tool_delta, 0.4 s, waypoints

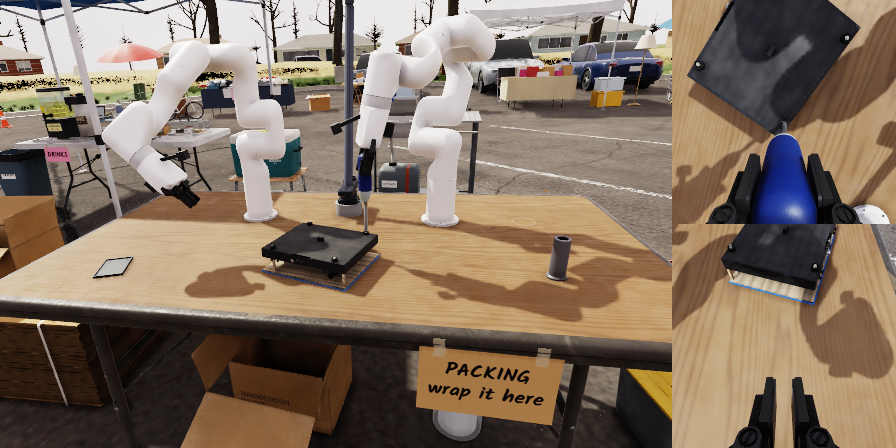R -436 336 1121, 70 71 -12, -18 1 -98, 12. L 65 252 1086, -21 98 -2, -12 -1 99, 36. Camera 524, -2 36 93, 100 5 0

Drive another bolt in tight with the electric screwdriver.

R501500500 L536514467498499500464
